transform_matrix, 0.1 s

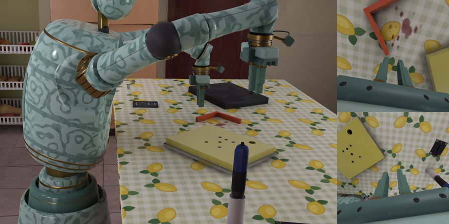R 567 -381 291, 0 0 -100, 31 -95 0, 20. L 529 144 86, 4 -1 -100, 2 -100 1, 20. Base. Camera 145 -1588 617, 14 94 -31, 99 -13 4
right matrix: 0.951 0.308 0.003 0.567 0.308 -0.951 0.001 -0.381 0.003 0.000 -1.000 0.291; gripper: 0.020
left matrix: 0.999 0.017 0.037 0.529 0.018 -1.000 -0.005 0.144 0.037 0.006 -0.999 0.086; gripper: 0.020
base: 0.000 0.000 0.000

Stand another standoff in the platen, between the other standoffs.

right matrix: 0.951 0.308 0.003 0.567 0.308 -0.951 0.000 -0.381 0.003 0.001 -1.000 0.291
left matrix: 0.984 0.174 0.025 0.524 0.174 -0.985 0.004 0.194 0.025 0.001 -1.000 0.083; gripper: 0.023
